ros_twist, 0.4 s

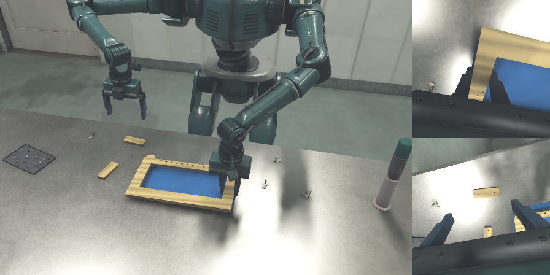R 382 -300 121, 0 0 -100, 0 100 0, 110. L 563 83 27, 0 1 -100, 1 -100 -1, 31. Base. Camera 1362 201 832, -77 -18 -61, -23 97 0

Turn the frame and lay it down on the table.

right_twist: {linear: {x: 0.000, y: 0.000, z: 0.000}, angular: {x: 0.00, y: 0.00, z: 0.00}}
right_gripper: {position: 0.110}
left_twist: {linear: {x: 0.001, y: 0.000, z: -0.017}, angular: {x: 0.01, y: 0.01, z: -0.02}}
left_gripper: {position: 0.000}
cmd_vel: {linear: {x: 0.000, y: 0.000}, angular: {z: 0.000}}
